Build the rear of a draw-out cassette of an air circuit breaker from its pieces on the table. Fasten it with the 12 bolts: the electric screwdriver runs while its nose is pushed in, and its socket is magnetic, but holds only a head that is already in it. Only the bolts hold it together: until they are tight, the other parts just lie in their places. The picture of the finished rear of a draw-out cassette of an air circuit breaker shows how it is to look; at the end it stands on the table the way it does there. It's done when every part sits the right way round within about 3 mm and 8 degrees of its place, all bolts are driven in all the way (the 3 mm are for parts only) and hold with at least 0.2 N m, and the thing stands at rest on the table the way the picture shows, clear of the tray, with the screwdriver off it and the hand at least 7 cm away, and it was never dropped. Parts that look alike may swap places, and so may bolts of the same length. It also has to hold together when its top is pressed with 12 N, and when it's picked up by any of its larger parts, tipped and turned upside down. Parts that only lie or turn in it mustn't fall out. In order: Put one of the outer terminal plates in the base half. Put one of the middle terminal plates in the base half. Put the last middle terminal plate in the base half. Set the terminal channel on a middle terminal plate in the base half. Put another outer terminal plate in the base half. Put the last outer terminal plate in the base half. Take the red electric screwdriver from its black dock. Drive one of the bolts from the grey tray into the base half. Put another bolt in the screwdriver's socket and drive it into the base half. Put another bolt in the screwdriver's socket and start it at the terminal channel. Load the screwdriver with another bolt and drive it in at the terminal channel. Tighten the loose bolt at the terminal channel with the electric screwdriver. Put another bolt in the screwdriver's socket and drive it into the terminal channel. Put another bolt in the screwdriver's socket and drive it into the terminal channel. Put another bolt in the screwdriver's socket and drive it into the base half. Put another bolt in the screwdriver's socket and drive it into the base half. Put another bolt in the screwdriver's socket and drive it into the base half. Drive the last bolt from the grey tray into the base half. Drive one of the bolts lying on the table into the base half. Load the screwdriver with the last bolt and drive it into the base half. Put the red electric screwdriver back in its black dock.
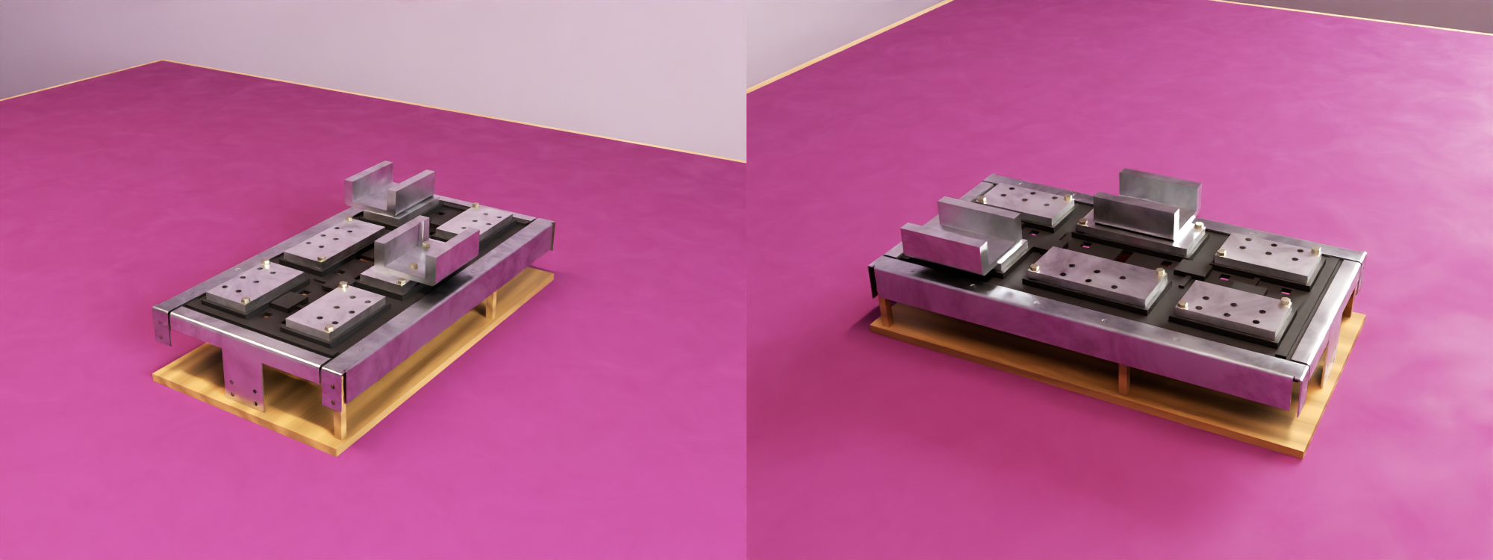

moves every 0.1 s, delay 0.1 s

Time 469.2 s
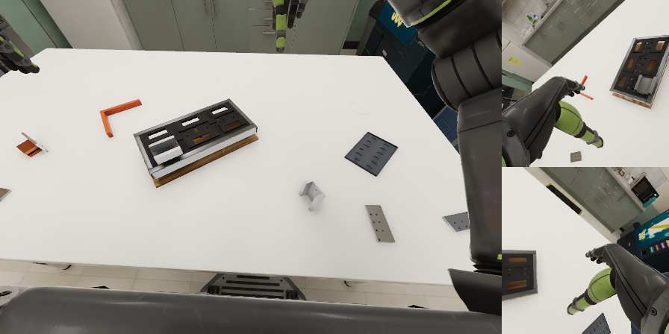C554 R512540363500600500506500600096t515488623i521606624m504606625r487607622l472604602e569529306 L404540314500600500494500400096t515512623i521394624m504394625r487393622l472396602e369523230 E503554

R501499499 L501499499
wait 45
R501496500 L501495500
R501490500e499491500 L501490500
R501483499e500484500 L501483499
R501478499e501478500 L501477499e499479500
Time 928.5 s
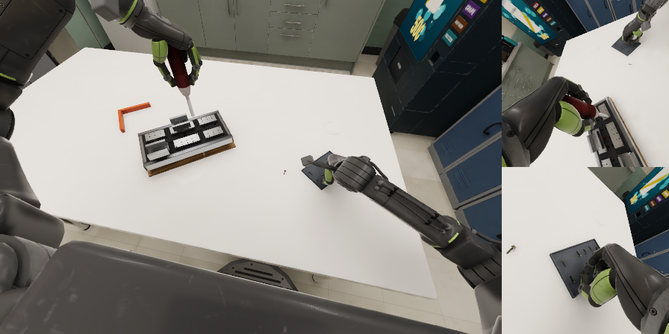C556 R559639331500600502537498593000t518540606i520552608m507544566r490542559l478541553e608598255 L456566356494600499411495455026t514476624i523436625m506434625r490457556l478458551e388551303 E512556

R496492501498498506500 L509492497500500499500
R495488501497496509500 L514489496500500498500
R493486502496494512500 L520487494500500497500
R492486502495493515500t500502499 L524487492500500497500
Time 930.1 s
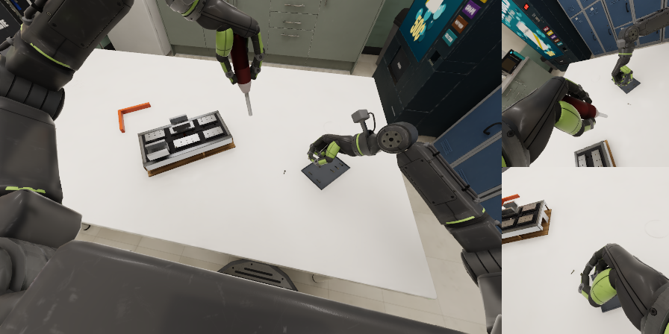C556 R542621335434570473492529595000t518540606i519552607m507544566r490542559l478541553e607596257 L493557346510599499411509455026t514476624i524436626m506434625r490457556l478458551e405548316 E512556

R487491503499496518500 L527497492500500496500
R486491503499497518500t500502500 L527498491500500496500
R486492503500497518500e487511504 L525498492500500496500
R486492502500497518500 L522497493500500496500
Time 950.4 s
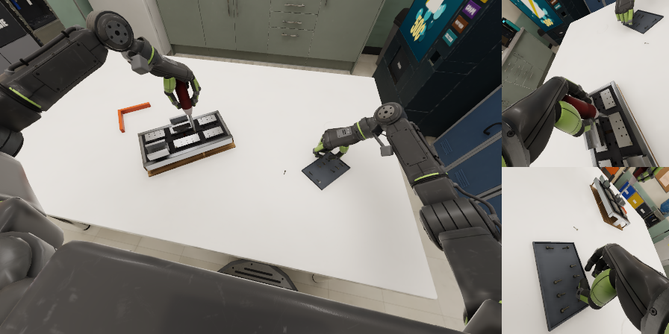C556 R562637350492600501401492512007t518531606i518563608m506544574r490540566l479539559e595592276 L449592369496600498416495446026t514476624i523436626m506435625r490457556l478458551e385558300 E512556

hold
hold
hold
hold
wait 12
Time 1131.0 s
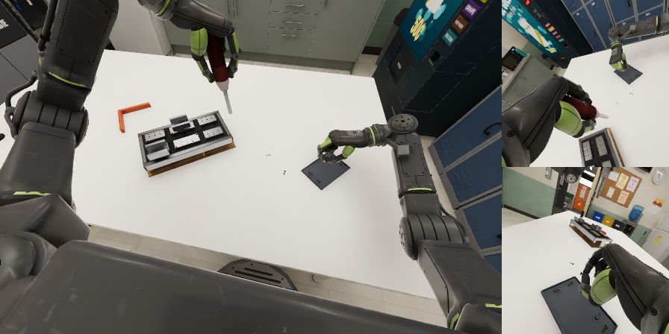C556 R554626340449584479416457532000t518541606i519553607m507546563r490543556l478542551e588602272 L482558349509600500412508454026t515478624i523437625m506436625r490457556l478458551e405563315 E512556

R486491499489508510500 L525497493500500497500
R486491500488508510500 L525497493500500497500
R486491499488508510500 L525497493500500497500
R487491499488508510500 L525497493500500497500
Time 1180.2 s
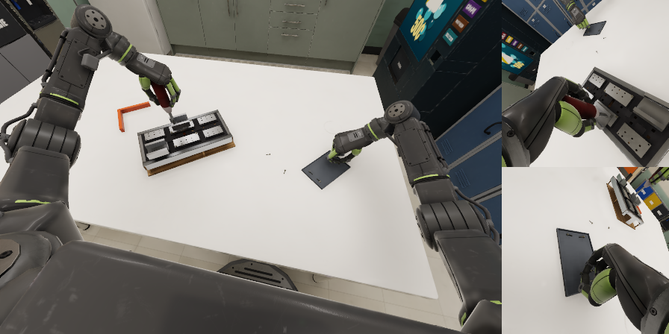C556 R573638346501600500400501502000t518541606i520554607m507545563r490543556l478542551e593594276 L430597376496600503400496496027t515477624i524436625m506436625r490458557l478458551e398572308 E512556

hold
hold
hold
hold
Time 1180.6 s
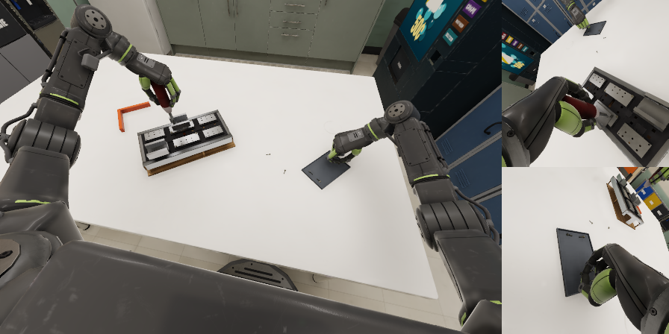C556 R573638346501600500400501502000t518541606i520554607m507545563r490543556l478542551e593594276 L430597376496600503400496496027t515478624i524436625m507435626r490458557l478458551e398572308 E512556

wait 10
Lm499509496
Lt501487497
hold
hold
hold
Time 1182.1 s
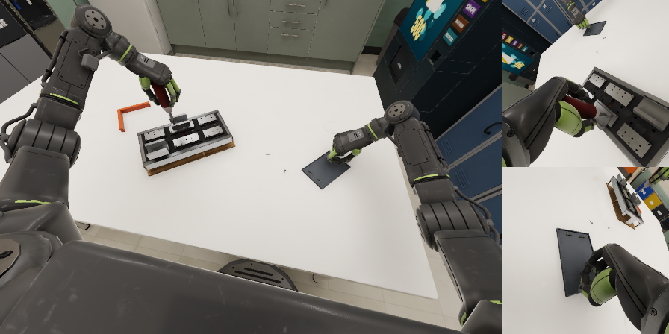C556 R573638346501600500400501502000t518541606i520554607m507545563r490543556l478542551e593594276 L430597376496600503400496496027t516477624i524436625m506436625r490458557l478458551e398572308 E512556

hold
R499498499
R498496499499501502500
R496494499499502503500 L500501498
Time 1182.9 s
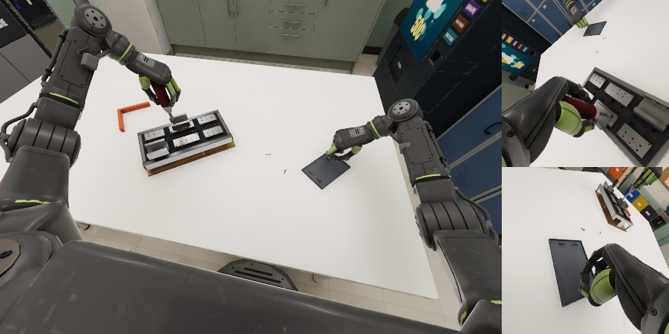C556 R569633346489599496401490510000t518541606i520554607m507545563r490543556l478542551e592594276 L430596376496600503400496496027t516478624i524436625m506436625r490458557l478458551e398572308 E512556

R489488498491510513500 L501484499
R489489497492510513500 L502478498501500500500
R489490497491510513500 L507475495501499500500t500486497
R488490498491509513500 L514473493500498499500
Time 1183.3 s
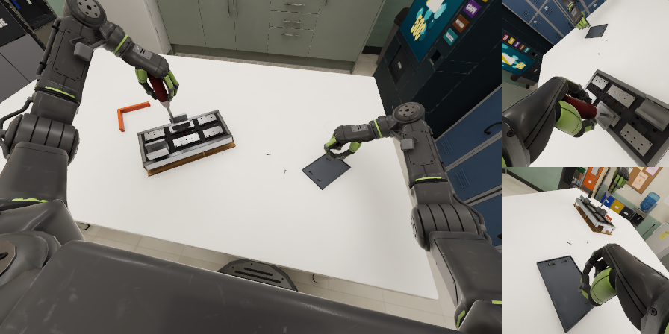C556 R564629345469594487407473527000t518541606i520554607m507545563r490543556l478542551e591596276 L431590376496600503400496496027t516478624i524436625m506436625r490458557l478458551e399570309 E512556

R486489498490509513500t501503499 L522474490500497498500
R485490498489509513500 L529477486500495497500
R485490498489509512500 L533478484499494497500
R485490498489508512500 L536479483499494496500
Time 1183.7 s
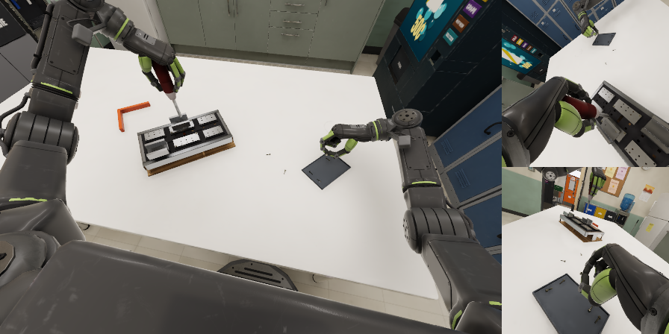C556 R557624344449583478419462544000t519541606i520553607m507545563r490543556l478542551e589599275 L441580371499600503401499490027t516478624i524436625m506436625r490458557l478458551e399569310 E512556

R484490497488508512500 L538482483500495496500
R484490497488508512500 L538485483500495496500
R484491497488507512500 L539485484499495497500
R483491497487507512500 L539485484499495497500i498507498e510499506
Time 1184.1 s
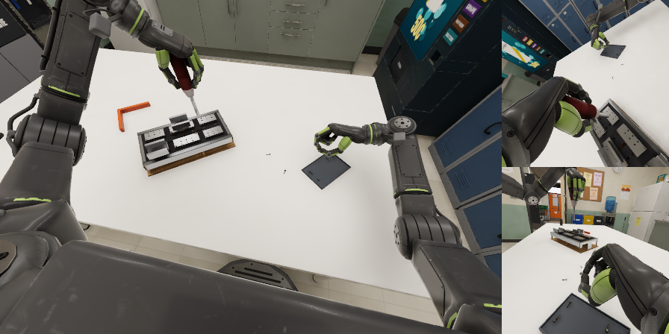C556 R549619344433568472432458560000t519541606i520553607m507545563r490543556l478542551e586603273 L457574364504600502402504482027t516478624i524436625m506436625r490458557l478458551e401571311 E512556

R482491497486506511500 L540485485499495496500
R482492496486506511500 L540485484499495496500m500508497
R482493496486505511500 L540487483499495497500
R484492497486505511500 L538487484500495497500
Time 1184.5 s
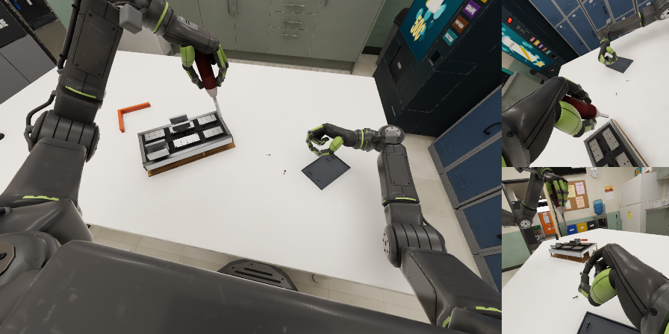C556 R540616343420549466445461574000t519541606i520553607m507545563r490543556l478542551e581609270 L474569358509600501404509474027t516478624i523436625m506436625r490457557l478458551e406572313 E512556

R484492498486504511500 L538488483500495497500
R483493497485504511500 L538488483499495497500
R484494497485503510500e494510493 L539488484499494496500
R485494497485502510500e500507492 L539488484499494496500
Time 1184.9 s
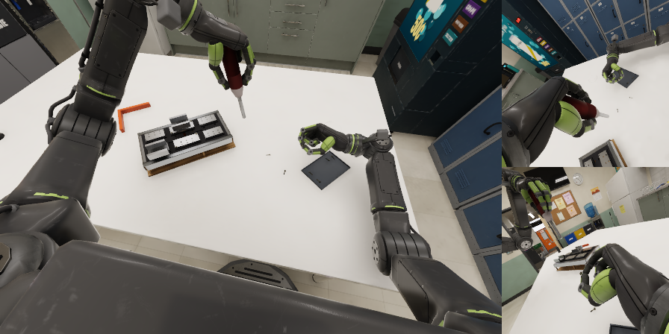C556 R533612342411527463456471585000t519541606i520553607m507545563r490543556l478542551e577613267 L491564351513599501406512467027t516478624i523436625m506436625r490457557l478458551e414571317 E512556

R486494497485502510500 L539487483499494496500
R486494497485502511500 L537487483499494496500
R486494497485501511500e498505494 L533489484499495497500
R487493497485500510500 L529490487499495497500
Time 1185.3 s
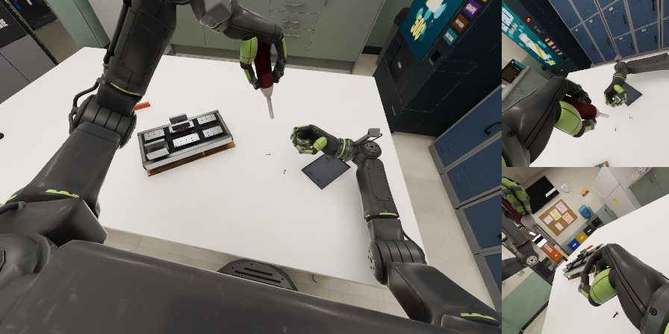C556 R526609341408504462462484591000t519541606i520553607m507545563r490543556l478542551e574616263 L507559345518598500411517458027t516478624i523436625m506436625r490457557l478458551e423569322 E512556

R488494497486500509500 L521492490499497498500
R487494497488499508500e495504496 L512495494499498499500
R490495498491499506500 L504496497500499499500
R494496499495500503500 L501497498
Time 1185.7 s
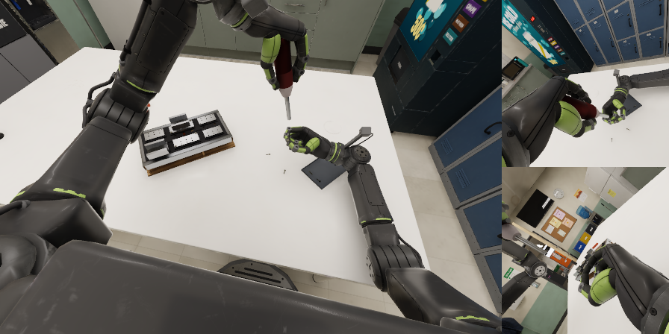C556 R521606340409485462462498592000t519541606i520553607m507545563r490543556l478542551e573618261 L515557341520598500413518454027t516478624i523436625m506436625r490457557l478458551e430567324 E512556

R497497498498500502500
R499498498499500501500
Lt500486497
hold
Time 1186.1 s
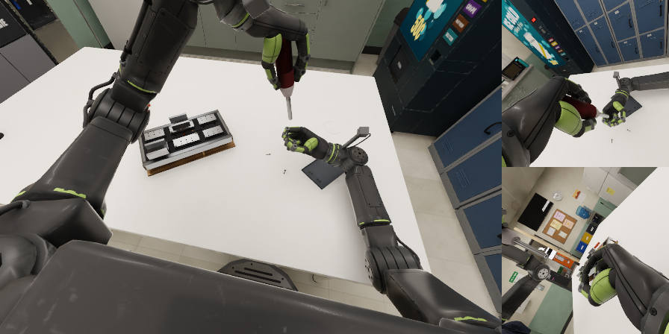C556 R520605340409481463462500592000t519541606i520553607m507545563r490543556l478542551e573619260 L515557341521598500413519454027t516478624i523436625m506436625r490457557l478458551e431567324 E512556

hold
R499499499
hold
hold
R500499499 Li500507498
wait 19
L501499499
L503502499500499502500
L505506499500497505500
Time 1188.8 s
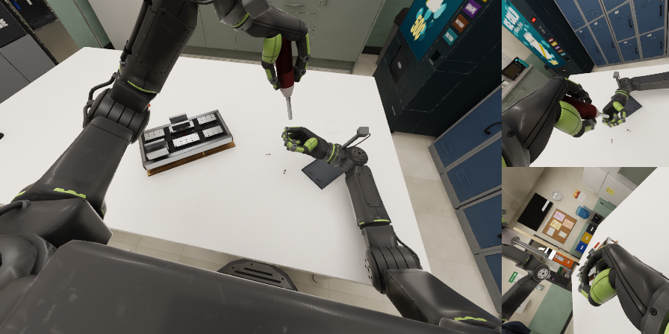C556 R520605340409481463462500592000t519541606i520553607m507545563r490543556l478542551e573619260 L515557341521598500413519454027t515478624i524436625m506436625r490457557l478458551e431567324 E512556

L509513500500494509500
L514521501499492512500
L515525501499492513500
L513524501500493512500
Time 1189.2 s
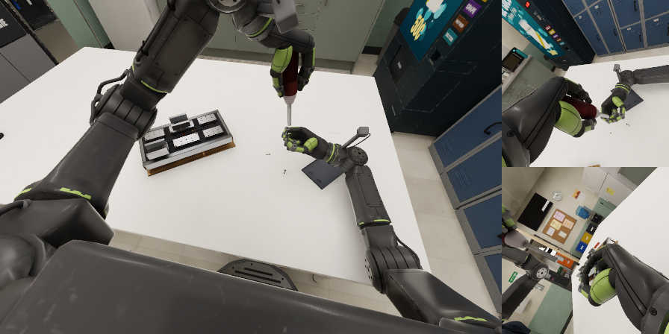C556 R520605340409481463462500592000t519541606i520553607m507545563r490543556l478542551e573619260 L519563342509600500415508447027t515478624i524436625m506436625r490457557l478458551e436565325 E512556

L509517500501495508500
L505509499501498504500
L501504499
hold
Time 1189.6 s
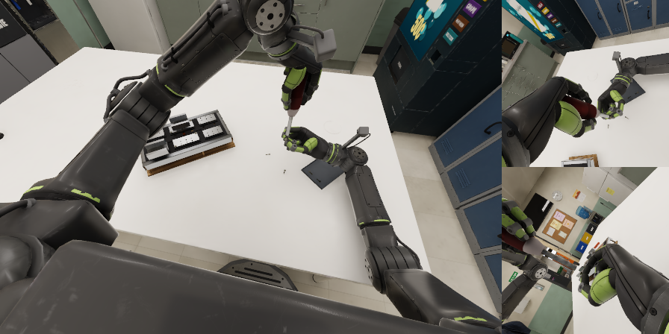C556 R520605340409481463462500592000t519541606i520553607m507545563r490543556l478542551e572619260 L523572342496600501419497441027t516478624i524436625m506436625r490457557l478458551e441565325 E512556

L499499499500499500500t501486497
hold
hold
Li498507498
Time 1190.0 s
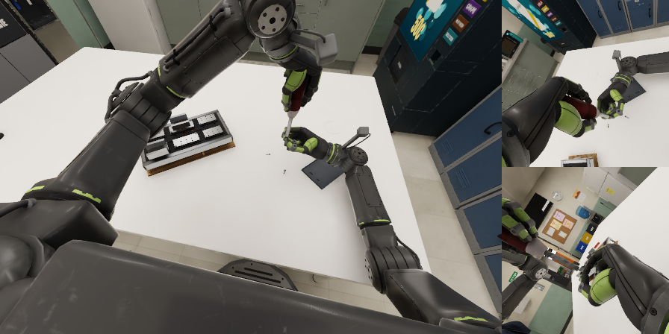C556 R520605340409481463462500592000t519541606i520553607m507545563r490543556l478542551e573619260 L523573342496600501420497441027t516478624i524436625m506436625r490457557l478458551e442565325 E512556

hold
hold
hold
hold
Lt500486497
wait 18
R500498500
R501497501500500499500
R501496502
R501496502500500499500
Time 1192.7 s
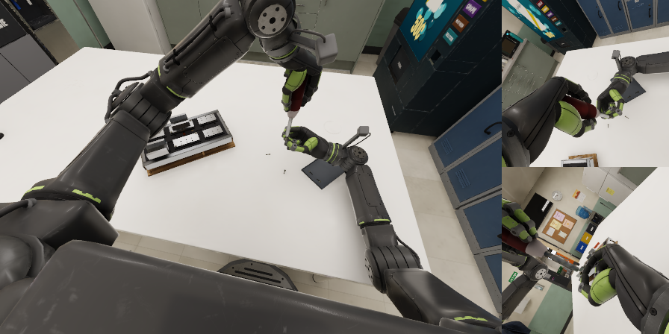C556 R520605341409481463462500592000t519541606i520553607m507545563r490543556l478542551e573618261 L523573342496600501420497441027t516478624i523436625m506436625r490457557l478458551e442565325 E512556

R501496501500500499500
R501496500
R500496499
R499497499
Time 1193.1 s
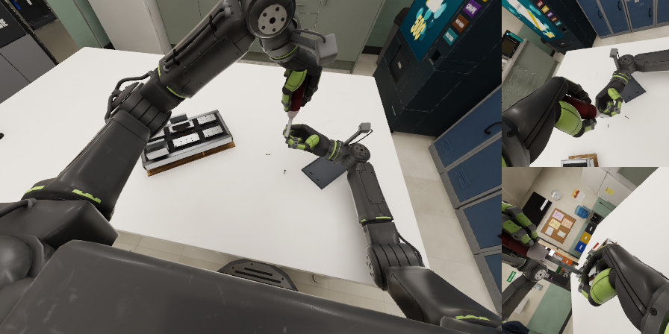C556 R521603342409482463462501592000t519541606i520553607m507545563r490543556l478542551e574617262 L523573342496600501420497441027t516478624i523436625m506436625r490457557l478458551e442565325 E512556

R498498499
R498498498 Lt499486497
R499498498
R501498498
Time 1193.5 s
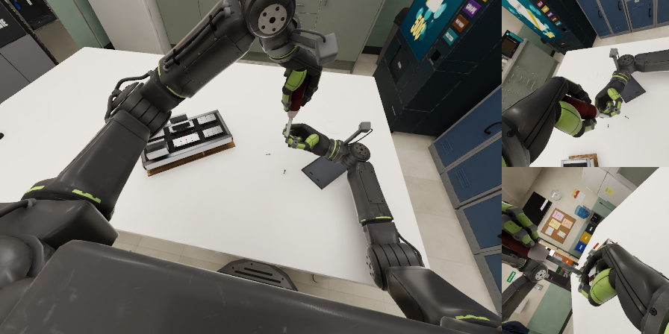C556 R520603342409482463462501592000t519540606i520553607m507545563r490543556l478542551e573618262 L523572342496600501420497441027t515478624i523436625m506436625r490457557l478458551e442565325 E512556

R501498499t500505497i500498499 Li500506499
R501498500
R500497501
R498498500t500504498i500497499 Li499506498
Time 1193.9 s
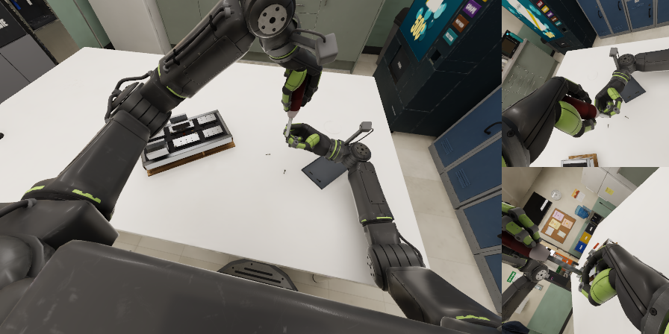C556 R521602342409482463462501592000t519542606i520552606m507545563r490543556l478542551e574617262 L523573342496600501420497441027t515478624i524436625m506436625r490457557l478458551e442565325 E512556

R499499499 Lt500485497
hold
Rt500504498
hold
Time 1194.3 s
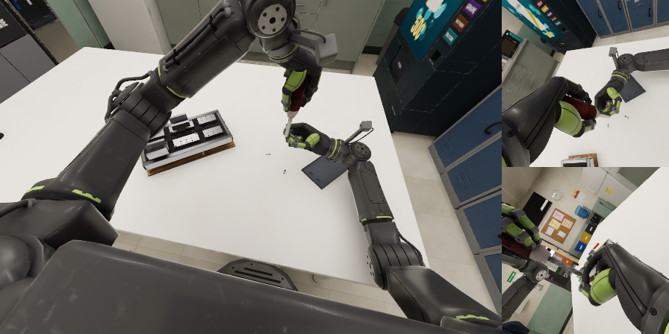C556 R521602342409482463462501592000t518542606i519552607m507545563r490543556l478542551e574617262 L523573342495600501420497441027t515478624i524436625m506436625r490457557l478458551e442565325 E512556

hold
hold
Lt501485496
hold
Lm500507498
Lt501485497
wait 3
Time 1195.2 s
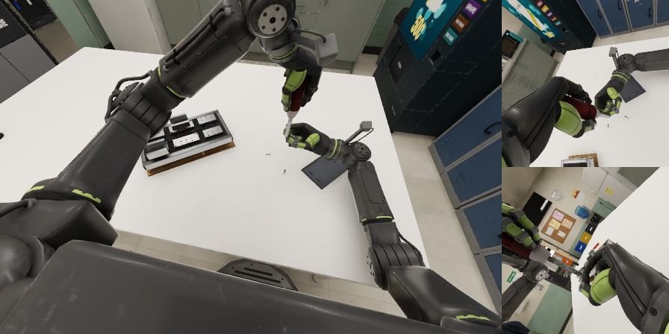C556 R521602342409482463462501592000t518542606i519552607m507545563r490543556l478542551e574617262 L523573342495600501420497441027t515478624i524436625m507436626r490457557l478458551e442565325 E512556

hold
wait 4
Rt500502498i500499499m500500502r500499502l500499501
Rt500497500i500503501m500500504r500499503l501497503
Rt499494500i499505501m500497508r500497508l501498507
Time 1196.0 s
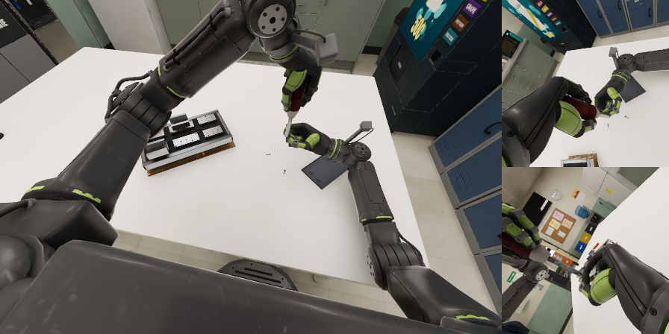C556 R521602342409482463462501592000t518542606i519552607m507545564r490543557l478541552e574617262 L523573342495600501420497441027t515478624i524436625m507436626r490457557l478458551e442565325 E512556

Rt499494501i499505501m500499509r500498507 Lt501485497
Rl500500505
R500499499t500497500i500503500r500500502l500500502 Lm499507497
Rm499500502r500500502
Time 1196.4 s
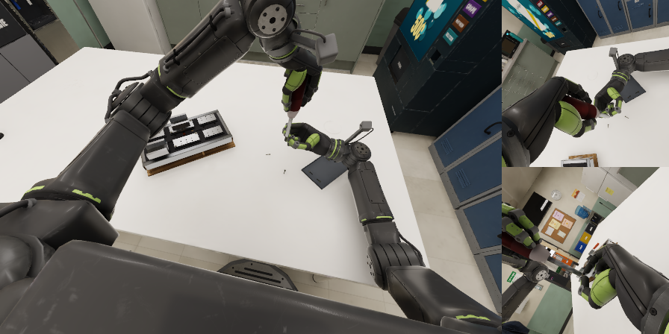C556 R521602342409482463462501592000t517536606i518558608m507543573r490540564l479539559e574617262 L523573342496600501420497441027t516478624i524436625m507436626r490457557l478458551e442565325 E512556

R501500499l500500501
R504501500
R507503502
R510504504
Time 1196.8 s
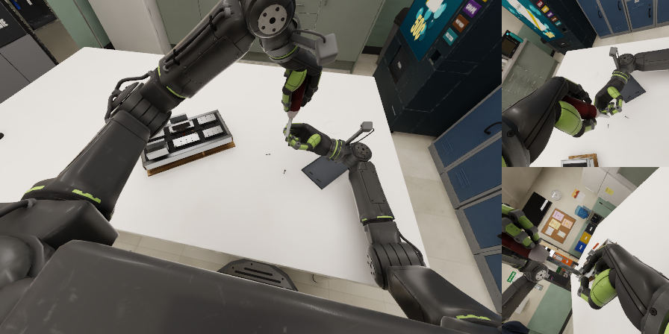C556 R522603342409482463462501592002t517535606i519559608m506543574r490540566l479539560e574617262 L523573342496600501420497441027t516478624i524436625m506436626r490457557l478458551e442565325 E512556

R511505504
R508503503
R505502502
R502500500
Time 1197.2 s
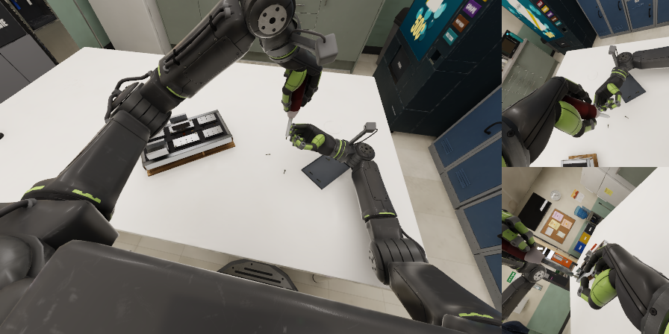C556 R526605344409482463462501592002t517535606i519559608m506543574r490540566l479539560e575616264 L523573342496600501420497441027t516478624i524436625m506436626r490457557l478458551e442565325 E512556

hold
hold
R500499499
hold
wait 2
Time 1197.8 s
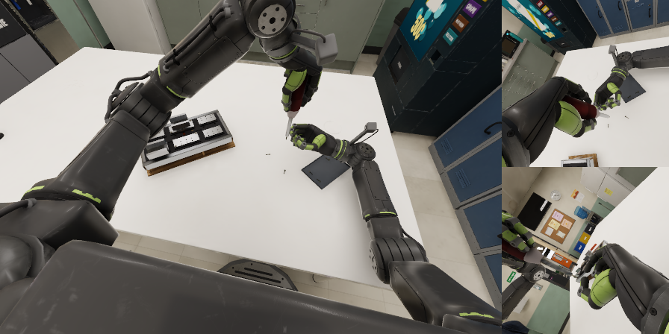C556 R527606344409482463462501592002t517535606i519559608m506543574r490540566l479539560e575615264 L523573342496600501420497441027t516478624i524436625m506436626r490457557l478458551e442565325 E512556

hold
hold
hold
hold
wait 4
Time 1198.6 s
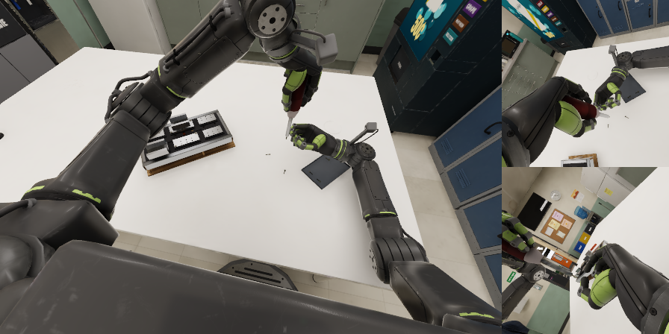C556 R527606344409482463462501592002t517535606i519559608m506543574r490540566l479539560e575615264 L523573342496600501420497441027t516478624i524436625m506436626r490457557l478458551e442565325 E512556

hold
hold
hold
hold
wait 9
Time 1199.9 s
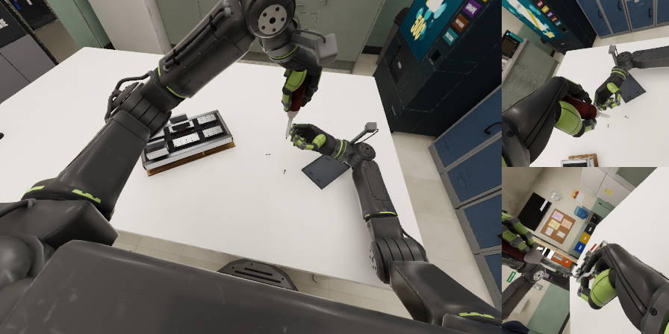C556 R527606344409482463462501592002t517535606i519559608m506543574r490540566l479539560e575615264 L523573342496600501420497441027t516478624i524436625m506436626r490457557l478458551e442565325 E512556

hold
hold
hold
hold
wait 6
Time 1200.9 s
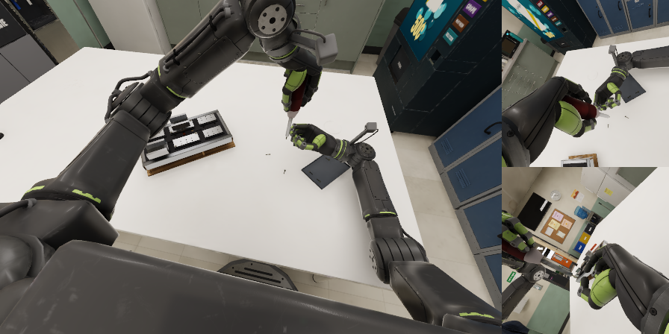C556 R527606344409482463462501592002t517535606i519559608m506543574r490540566l479539560e575615264 L523573342496600501420497441027t516478624i524436625m506436626r490457557l478458551e442565325 E512556

hold
hold
hold
hold
Lt500485496
hold
hold
Lt500485497
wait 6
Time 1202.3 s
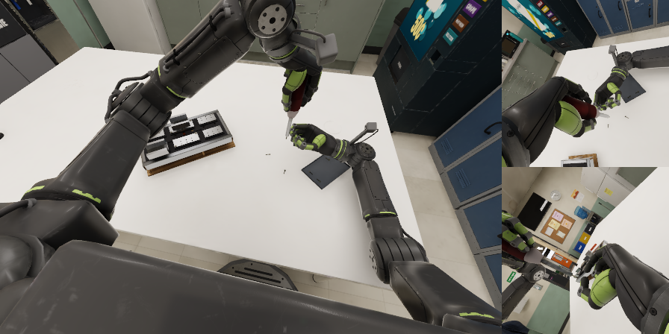C556 R527606344409482463462501592002t517535606i519559608m506543574r490540566l479539560e575615264 L523573342496600501420497441027t515478624i524436625m506436626r490457557l478458551e442565325 E512556

hold
hold
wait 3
Li499507498
hold
